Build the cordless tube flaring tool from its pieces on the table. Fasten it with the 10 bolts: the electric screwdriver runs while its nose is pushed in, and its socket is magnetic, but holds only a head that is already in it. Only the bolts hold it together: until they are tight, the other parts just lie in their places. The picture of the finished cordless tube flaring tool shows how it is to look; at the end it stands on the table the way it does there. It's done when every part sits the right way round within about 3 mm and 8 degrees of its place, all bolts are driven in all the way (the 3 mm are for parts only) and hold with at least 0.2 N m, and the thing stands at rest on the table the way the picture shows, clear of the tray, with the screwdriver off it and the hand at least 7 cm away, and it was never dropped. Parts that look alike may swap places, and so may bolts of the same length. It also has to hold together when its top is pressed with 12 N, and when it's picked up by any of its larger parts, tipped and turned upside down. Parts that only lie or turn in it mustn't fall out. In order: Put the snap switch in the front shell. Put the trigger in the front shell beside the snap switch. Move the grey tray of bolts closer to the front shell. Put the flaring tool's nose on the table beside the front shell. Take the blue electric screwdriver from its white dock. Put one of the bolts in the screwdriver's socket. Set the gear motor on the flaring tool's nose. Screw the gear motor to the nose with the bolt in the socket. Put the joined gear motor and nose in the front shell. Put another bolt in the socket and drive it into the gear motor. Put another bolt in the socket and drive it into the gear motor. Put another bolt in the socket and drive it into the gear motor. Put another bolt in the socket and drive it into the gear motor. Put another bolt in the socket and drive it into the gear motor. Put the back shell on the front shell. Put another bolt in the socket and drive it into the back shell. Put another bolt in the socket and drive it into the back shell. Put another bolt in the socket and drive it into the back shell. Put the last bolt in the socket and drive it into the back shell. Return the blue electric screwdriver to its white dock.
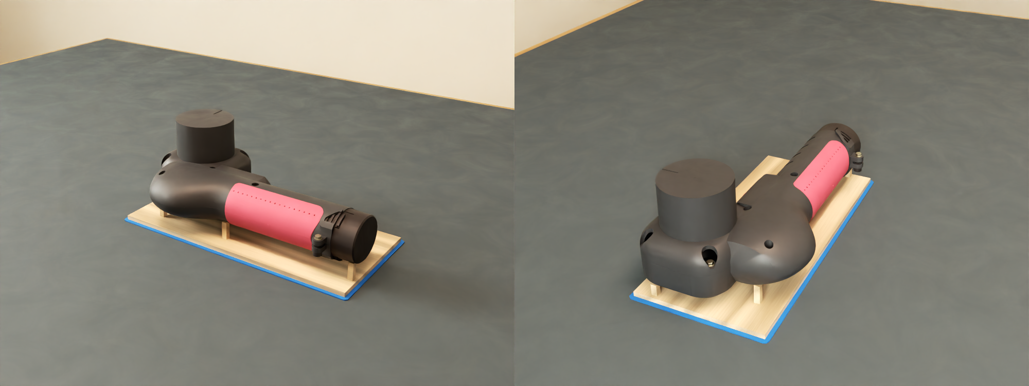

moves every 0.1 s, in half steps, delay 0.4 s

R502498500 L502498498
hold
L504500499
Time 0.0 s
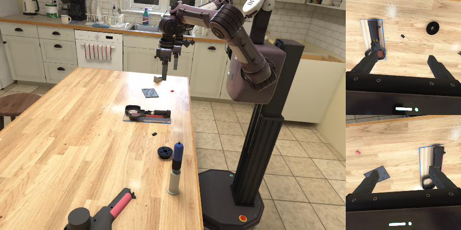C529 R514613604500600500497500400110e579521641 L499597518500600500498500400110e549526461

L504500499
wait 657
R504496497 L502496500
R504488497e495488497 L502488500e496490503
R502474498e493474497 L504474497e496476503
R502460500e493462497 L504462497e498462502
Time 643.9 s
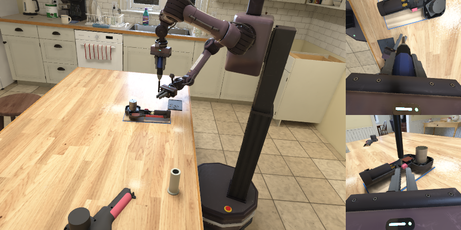C529 R492659588441514420420500559010e578590665 L492613588501600505404500529032e508523516

R526502520502506465500 L440508484
R528508511504510440500 L420512482
R528510507503516428500 L409514478e499512527
R529512505505524426500 L404514476
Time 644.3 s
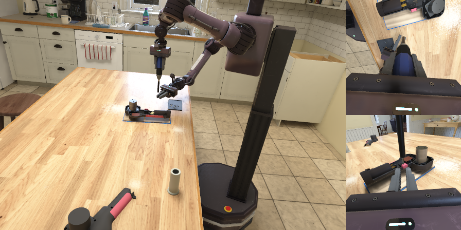C529 R493659589441514420420500559010e579590666 L490614588501600505404500529032e507524516

R529512505507530426500 L402512477
R529510505509534427500e478452504 L411516477
R532510507512538431500 L433528479
R532510509515542434504 L460536483
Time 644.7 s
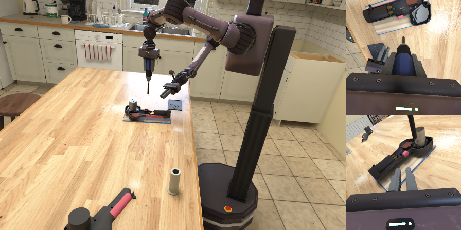C529 R498661593445538426431529566010e580579675 L473617584502600504404501529032e507526518

R532508509517546438500 L487536484
R530506507520550442500 L504528489
R532506507523554445500 L509514492
R532504509526558451500
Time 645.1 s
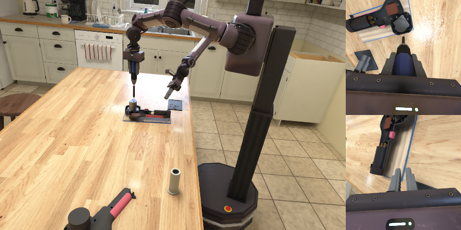C529 R505663595457570442474552582010e578569677 L454622580502600505404500529032e506532526

R532504510528560454500e440496436
R532508509531558460500
R525524506529548470500
R519538503521536480500
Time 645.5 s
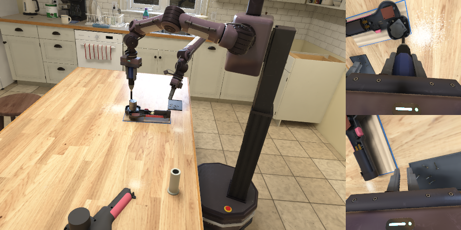C529 R511665597476591467529539588014e569565672 L452629578501600505404500529032e505536526

R513540502510520490503 L504496499
R506532501
R504516499
R502504500
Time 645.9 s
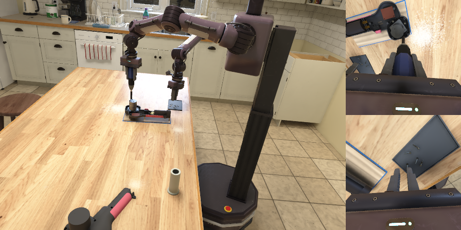C529 R517668599496600494570507571014e558566658 L452629577501600505404500529032e505535526

R502500500500500500496
hold
hold
hold
